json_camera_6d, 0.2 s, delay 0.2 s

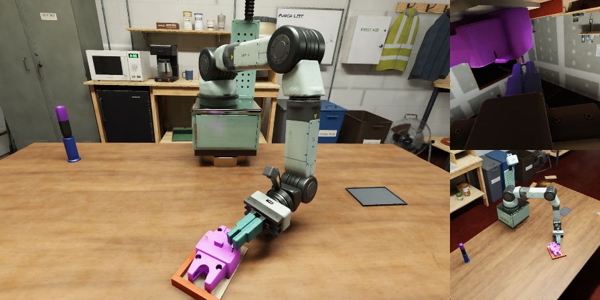R 22 179 446, -74 39 -55, 67 32 -67, 6. Camera 1187, 3 -91 -41
{"arm": {"position": [0.022, 0.179, 0.446], "rotation": [0.084, 0.863, 0.498, 0.665, 0.323, -0.673], "gripper": 0.006}}

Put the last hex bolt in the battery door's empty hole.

{"arm": {"position": [0.022, 0.182, 0.448], "rotation": [0.084, 0.863, 0.498, 0.665, 0.323, -0.673], "gripper": 0.000}}
